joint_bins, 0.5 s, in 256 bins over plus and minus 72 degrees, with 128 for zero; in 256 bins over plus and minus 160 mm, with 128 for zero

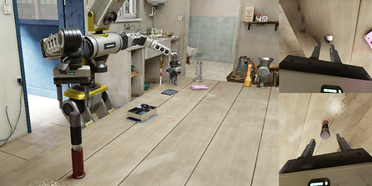R joints 112 70 -100 41 -94 103 21, 396 -653 264, 0 -1 -100, -78 -62 0, 70. L joints 88 96 -115 70 -79 64 40, 257 662 28, 0 0 -100, 93 -38 0, 30. Torso joints 374. Base. Camera 967 -1302 553, -44 85 -29, 89 46 1

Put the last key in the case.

128 128 128 128 128 128 128 161 121 115 123 109 143 123 140 68 128 128 128 128
